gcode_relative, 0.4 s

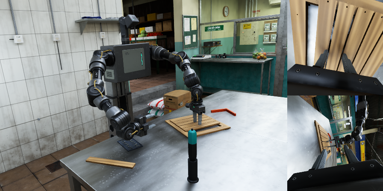R 541 -251 129, 0 100 0, 0 0 100, 54. L 631 75 36, 0 0 -100, -91 41 0, 45. Base. Camera 1372 -1080 588, -71 66 -25, 69 72 -7

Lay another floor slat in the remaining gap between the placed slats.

T1 G91 G1 X1.9 Y-21.4 Z-5.8 A-6.6 B-1.5 C1.6 S54.1
T2 G91 G1 X0.4 Y0.5 Z7.9 A0.0 B0.0 C0.0 S45.4
